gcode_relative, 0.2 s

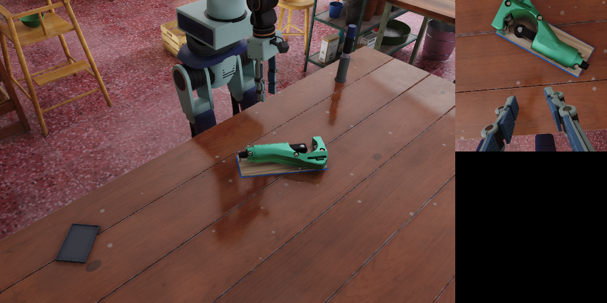R 342 -101 187, 14 1 -99, 17 -99 1, 46. Base. Camera 1040 -878 880, -55 49 -68, 66 75 0

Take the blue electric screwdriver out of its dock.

G91 G1 X-3.4 Y44.5 Z13.5 A-0.3 B3.5 C-0.5 S45.8
